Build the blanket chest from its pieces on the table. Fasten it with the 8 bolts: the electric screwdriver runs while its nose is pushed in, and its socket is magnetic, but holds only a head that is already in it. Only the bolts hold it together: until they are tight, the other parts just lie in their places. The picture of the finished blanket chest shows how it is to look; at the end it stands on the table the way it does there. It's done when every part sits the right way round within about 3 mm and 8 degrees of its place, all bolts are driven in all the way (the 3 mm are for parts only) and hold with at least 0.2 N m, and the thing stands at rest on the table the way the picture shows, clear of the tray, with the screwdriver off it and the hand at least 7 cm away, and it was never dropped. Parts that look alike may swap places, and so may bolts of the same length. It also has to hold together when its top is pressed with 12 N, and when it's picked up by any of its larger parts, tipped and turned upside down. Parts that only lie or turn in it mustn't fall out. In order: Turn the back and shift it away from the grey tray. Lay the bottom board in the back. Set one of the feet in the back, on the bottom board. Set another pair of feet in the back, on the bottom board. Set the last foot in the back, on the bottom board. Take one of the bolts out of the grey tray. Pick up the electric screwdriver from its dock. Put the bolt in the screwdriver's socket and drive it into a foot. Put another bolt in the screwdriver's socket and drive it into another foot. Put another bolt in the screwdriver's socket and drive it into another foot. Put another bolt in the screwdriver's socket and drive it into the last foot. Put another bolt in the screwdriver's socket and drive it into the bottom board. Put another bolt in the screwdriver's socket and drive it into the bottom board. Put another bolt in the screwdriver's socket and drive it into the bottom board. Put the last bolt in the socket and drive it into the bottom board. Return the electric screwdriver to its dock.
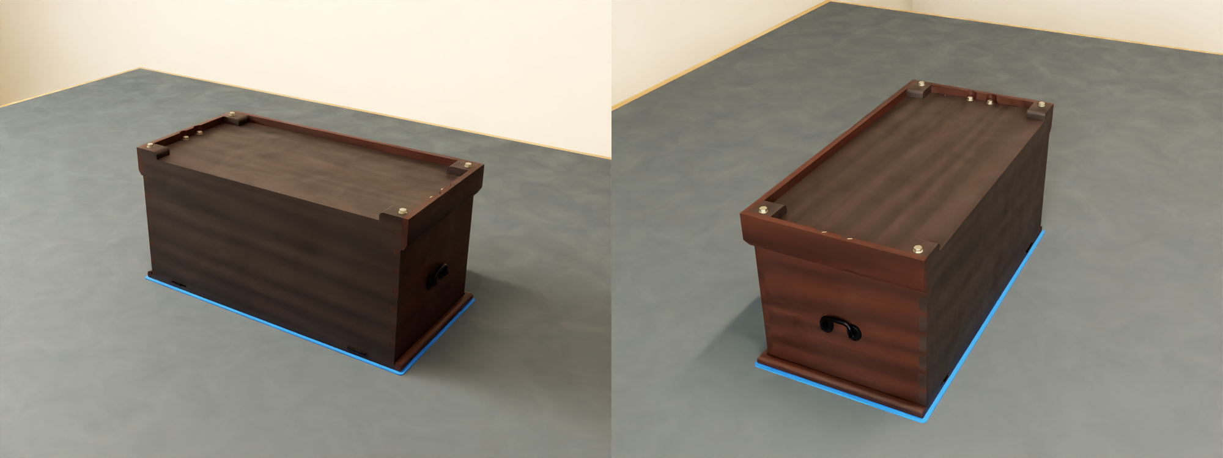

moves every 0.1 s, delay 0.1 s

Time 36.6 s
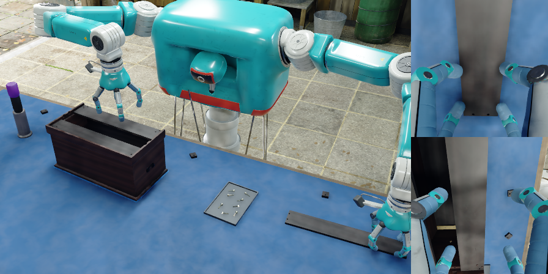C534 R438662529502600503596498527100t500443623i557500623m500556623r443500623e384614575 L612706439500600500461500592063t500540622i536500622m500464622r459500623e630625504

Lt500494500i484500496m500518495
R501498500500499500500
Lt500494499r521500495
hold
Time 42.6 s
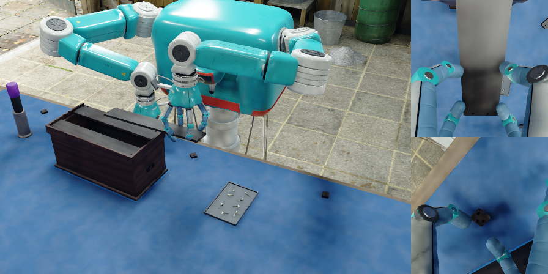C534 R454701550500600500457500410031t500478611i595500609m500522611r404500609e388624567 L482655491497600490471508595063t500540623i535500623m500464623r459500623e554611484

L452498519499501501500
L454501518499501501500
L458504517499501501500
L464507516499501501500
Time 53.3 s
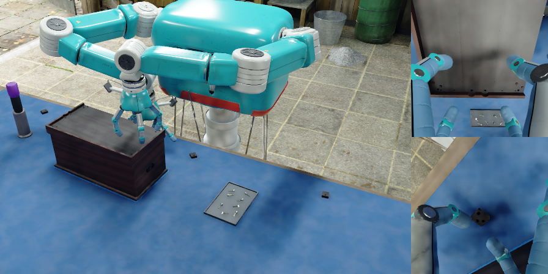C534 R454701550500600500457500410031t500478611i595500609m500522611r404500609e388624567 L456664501500600501471500596087t500550623i550500623m500450623r450500623e527617495

L505500499
hold
L501500501
hold
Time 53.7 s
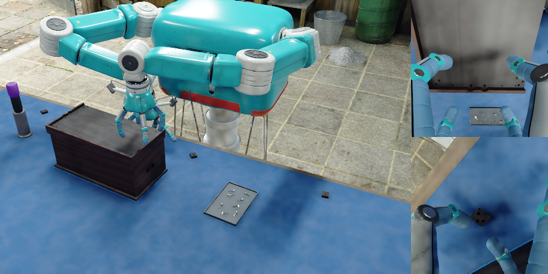C534 R454701550500600500457500410031t500478611i595500609m500522611r404500609e388624567 L457664500500600501471499596087t500550623i550500623m500450623r450500623e529617493

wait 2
Lt500502501i505500500m500498501r495500500
Lt500509502i519500499m500491502r481500499
Lt500514501i531500495m500483501r469500495
Lt500518499i539500487m500481499r465500490
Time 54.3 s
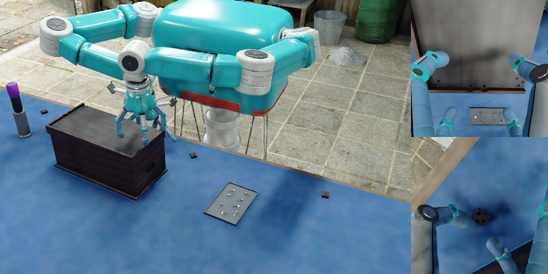C534 R454701550500600500457500410031t500478611i595500609m500522611r404500609e388624567 L458664500500600501472499596097t500555625i560500623m500445624r441500624e529617493

Lt500516498i526500489m500486498r472500488
Li516500491r481500489
Lt500504499i507500494r489500492
Li506500496
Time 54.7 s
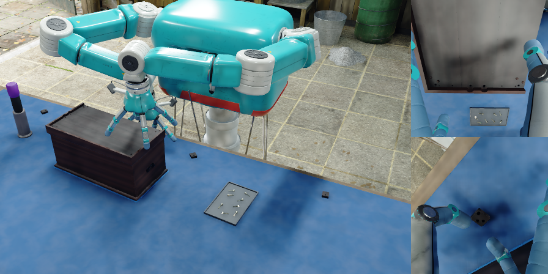C534 R454701550500600500457500410031t500478611i595500609m500522611r404500609e388624567 L457664500500600501472499596126t500574623i592500612m500429623r407500612e529617493

Lt500499500m500499500
hold
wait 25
R501500501
R500506501500497500500
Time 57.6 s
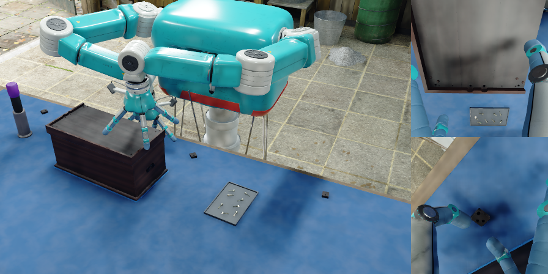C534 R454701550500600500457500410031t500478611i595500609m500522611r404500609e388624567 L457664500500600501472499596126t500573623i596500609m500427623r404500609e529617493

R500511501500494500500
R500514500500495500500
R500514500500497500500t500505500m500495500
R500511501
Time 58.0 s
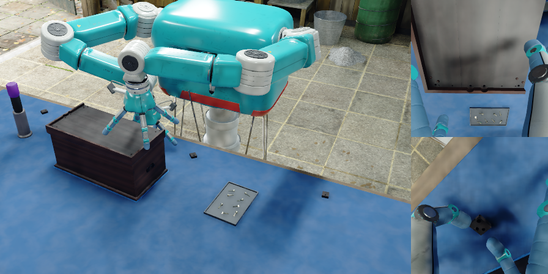C534 R454707550500600501463501407029t500479611i595500609m500521611r404500609e389628566 L457664500500600501472499596126t500573623i596500609m500427623r404500609e529617493

R500507501m500495500
R500503501499500500500t500504500m500495500
R500501501t500504500m500495500
Rt500502500m500499500
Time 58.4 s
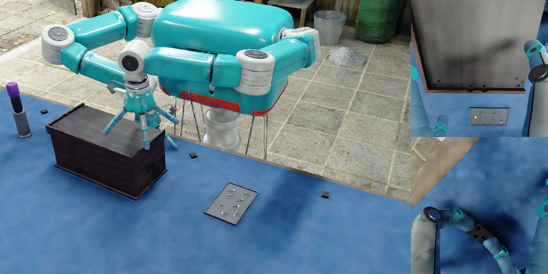C534 R454710550500600500464500407020t500484611i595500609m500516611r404500609e389630566 L457664500500600501472499596126t500573623i596500609m500427623r404500609e529617493

Rt500502498i500500499m500495497
Rt500505496i497500502m500490493r503500503
Rt500507494i495500504m500486490r506500505
Ri494500505m500487492
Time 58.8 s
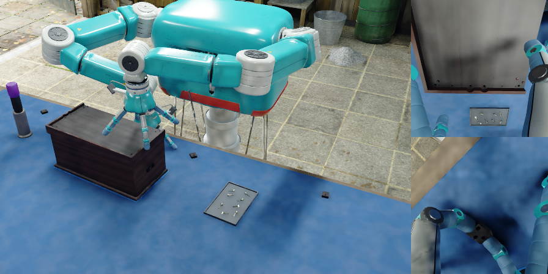C534 R454710550500600500464500407017t500485610i592500612m500515610r406500611e389630566 L457665500500600501472499596126t500573623i596500609m500427623r404500609e529617493

Rt500508495i494500505m500487492r506500504
R500498500i494500505r505500504
R500497500t500507496i494500505r505500504
R500493501r505500504
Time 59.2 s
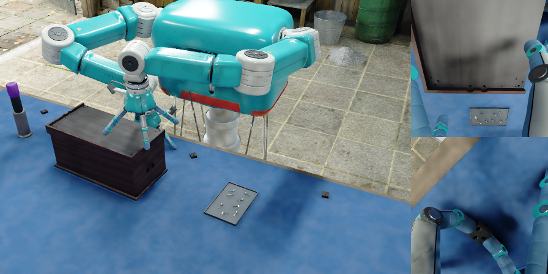C534 R454709550500600500464500407017t500485610i590500614m500515610r408500613e389630566 L458665500500600501472499596126t500573623i596500609m500427623r404500609e529617493

R500489501i495500504r505500504
R500488500r505500504
R500490500m500487491
R500494501
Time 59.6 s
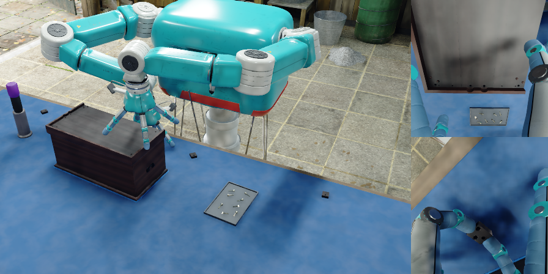C534 R454706550500600500463500407017t500485610i585500617m500515610r414500617e388628567 L457664500500600501472499596126t500573623i596500609m500427623r404500609e529617493

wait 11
Rm500486491
hold
hold
Rt500507496 L501498500500500501500t500495500m500505500
R500495500 L501497500501498503500t500488500m500512500
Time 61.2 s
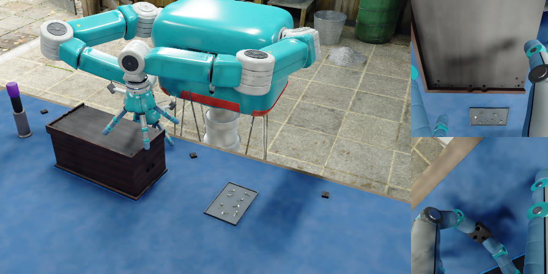C534 R454705550500600500463500407017t500485610i584500618m500515611r415500618e388627567 L457664500500600501472499596126t500573623i596500609m500427623r404500609e529617493

R501490500 L502495501502496505500t500488500m500512500
R501482499499500499500 L503492501504493509500t500490500m500511500
R500474498499501497500t500507496m500486490 L503490500507490512500t500493500m500511500
R500464496498501495500 L505488500509487515500t500494500m500512500
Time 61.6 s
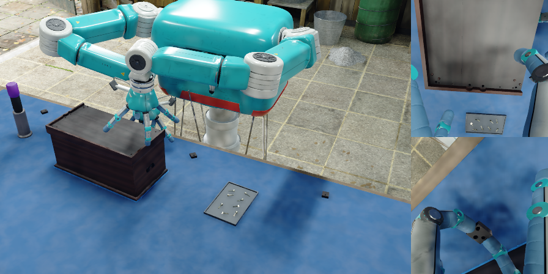C534 R454698549502600499463500407017t500485610i584500618m500515611r415500618e387622569 L458662500487599506463489592103t500558623i596500609m500442623r404500609e537618489

R500457493497502492500e489473520 L505487500511485518500t500495500m500511500
R499453489495503489500 L505486500514485519500t500494500m500511500
R499452487493503486500 L505486501515485518500t500493500m500512496
R498453484493504483500 L505487501516486517500t500492500m500512493
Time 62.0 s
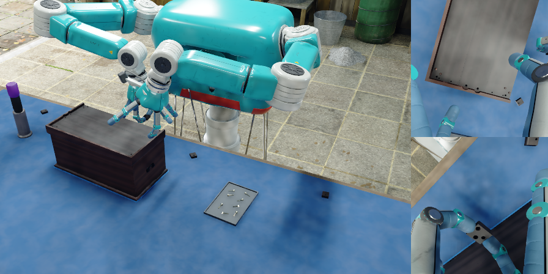C534 R454679544518598491459499409017t500485610i584500618m500514611r415500618e381612580 L459656500458589519450460577082t500551623i596500609m500456623r404500609e552624482

R498453481492504480500 L504486501517487517500t500492500m500512490
R498454478492505477500 L504486501518488517500t500492498m500512491
R497455477491505475500 L504486501518488516500t500493496m500511494
R497458475491505473500 L504486501519489515500t500491493m500511497
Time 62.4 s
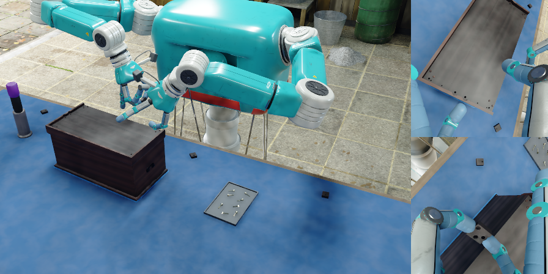C534 R454661536544587479454502411017t500485610i584500618m500514610r415500618e376610592 L460651501436571528450433555060t500542623i596500609m500469613r404500609e562631480

R498461473491505471500 L503486501521491516500t500489490m500507499
R498464472491504470500 L502486501522492516500t500488491m500505499
R497468471491504469500 L502487502522493515500t500491494
R497474471491504468500 L501487503522494514500t500493498m500501500
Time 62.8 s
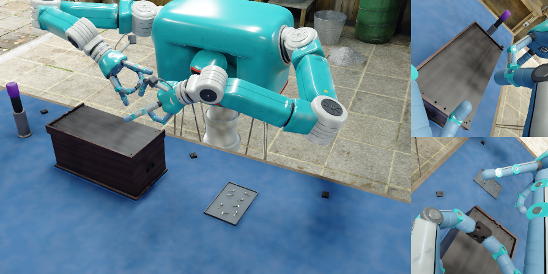C534 R453644523574557465451512414017t500485610i584500618m500514610r415500618e372617600 L461645501418544537463410523039t500529612i596500609m500477611r404500609e573643481

R498480471492503469500 L500487503522495514500t500495500
R499488474493502472500 L498488504521496513500t500499501m500501500
R499495478494501476500e510562486 L495489505519498512500t500501500i499500501m500505498r501500500
R499501485495501482500e513557489 L491491506514499509500t500497500i500500499m500501500r500500499
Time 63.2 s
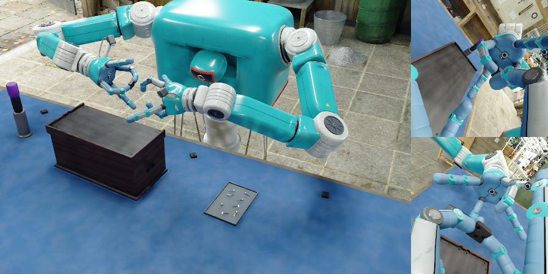C534 R452636509590511457456524413017t500485610i584500618m500514610r415500618e374644596 L460638503409510540483402487033t500525612i596500609m500479611r404500609e575660486

R500504490497500488500e513543493 L487494506510500506500t500497499i500500499m500499500
R501501496498500494500t500507496 L488494507506500504500i501500499r498500498
R501502500e505513499 L490499507r498500498
L493499504i500500501r498500498
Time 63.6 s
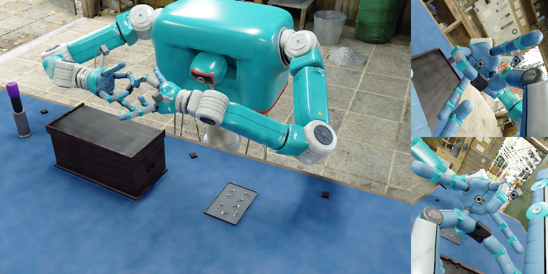C534 R452637506590500457458526413017t500485610i584500618m500514610r415500618e378656594 L455637505409501540489403477030t500522611i596500608m500479611r407500611e571665488

L496499503i500500501
Lr498500498
Lr498500498
Lr498500498
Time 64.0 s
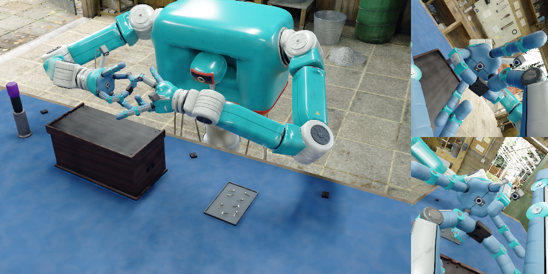C534 R452637506590500457458526413017t500485610i584500618m500514610r415500618e378657594 L454637505408500540489403477030t500522611i596500609m500478611r408500613e569664488

L500498501r498500498
hold
Li502500498r496500497
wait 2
Lr497500497
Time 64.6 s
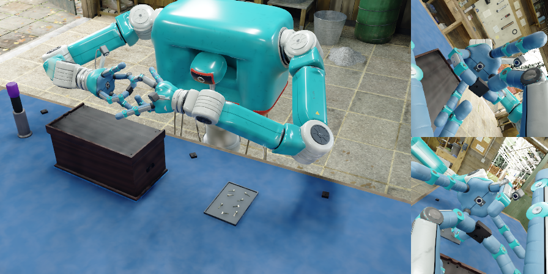C534 R452637506590500457458526413017t500485610i584500618m500514610r415500618e378657594 L453637505409501540489403477030t500522611i595500610m500478611r408500613e569664487

L499499502r497500497
L495499505501500501500
L493499506502500501500r498500498
L493498505
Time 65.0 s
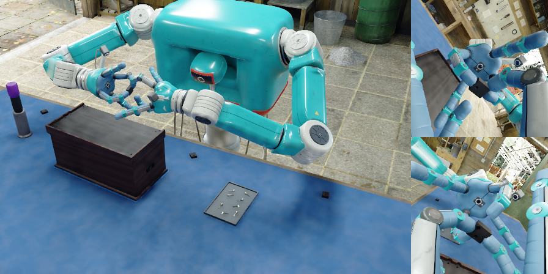C534 R452637506590500457458526413017t500485610i584500618m500514610r415500618e378657594 L452637506409500540490403476030t500522611i595500610m500478611r407500612e568665488

L495498503t500495500i501500499m500505500r496500497
L496498503
L497498502
Lt500496500m500505500
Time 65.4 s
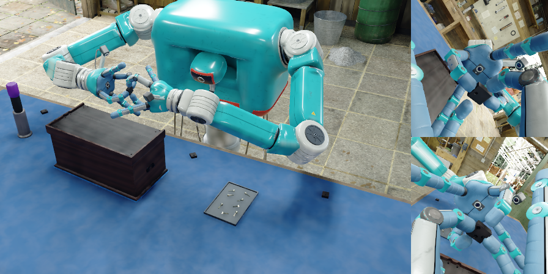C534 R452637506590500457458526413017t500485610i584500618m500514610r415500618e378657594 L450637508409499540490404475025t500519611i594500610m500481611r406500610e566665488

L500498501i502500498m500505500
Lt500497500m500505500
Lt500496500m500505500
Lt500499499m500503498
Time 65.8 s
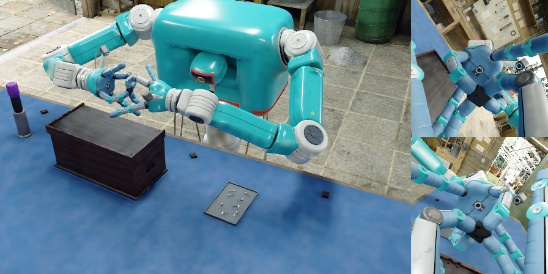C534 R452637507590500457458526413017t500485610i584500618m500514610r415500618e378657594 L449637508409499540490404475015t500514612i594500611m500486612r404500608e565664488

L500498501t500496496i500500499m500508494r503500503
Lt500493494i497500502m500513490r505500504
Lt500492494i495500504m500513490r505500504
Lt500492495i495500504r505500504
Li497500502m500512492r505500504
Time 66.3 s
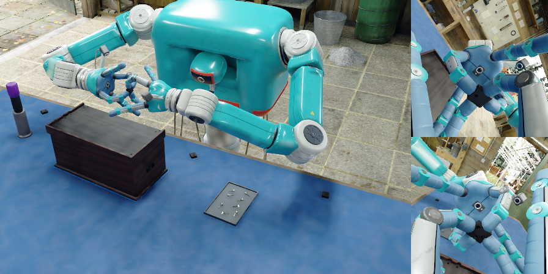C534 R452637506590500457458526413017t500484611i584500618m500514610r415500618e378657594 L449637508409499540490404475013t500514610i589500614m500487610r408500612e565664488

Li498500501r505500504
Lr506500504
Rt500505497m500490493 Li497500502r506500504
R500498501t500502499i501500500m500496498 Li495500503
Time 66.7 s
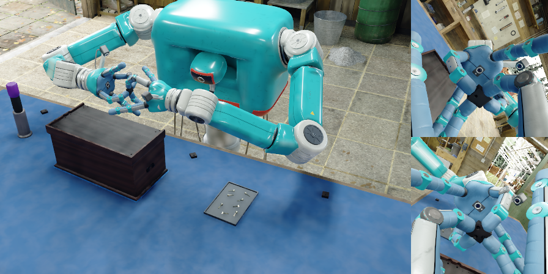C534 R452637506590500457458526413017t500484611i584500618m500514610r415500618e378657594 L449637508409499540490404475013t500514610i585500617m500487610r413500616e565664488

Rt500499500m500501500 Lr505500503
R499498502t500498500m500502500 Li497500501
Rt500497500m500503500 Li498500501
Rt500496500i499500501m500504500 Li498500501r502500501
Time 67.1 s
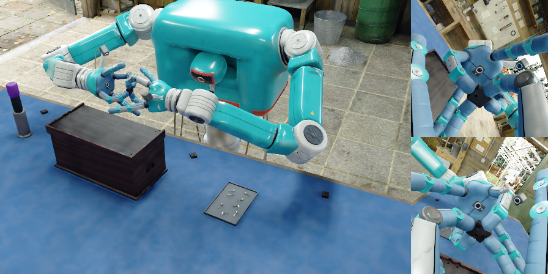C534 R452637507590500457458526413020t500483611i584500618m500516611r415500618e378657594 L449637508409499540490404475013t500514610i581500620m500487610r418500619e565664488

Rt500494500i506500496m500508500r494500496 Li496500502
Ri509500494 Li497500501r502500501
Ri506500495m500505500
Rt500499500i504500497r495500496 Li498500501
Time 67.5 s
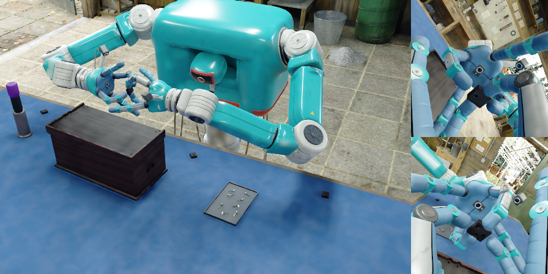C534 R452637507590500457458526413032t500477611i588500615m500522611r412500615e378657595 L449637508409499540490404475013t500514610i578500621m500487610r420500620e565664488

Ri503500497r495500496
Ri504500496r495500495 Lr501500500
Rr496500496
Ri504500497 Lr501500500
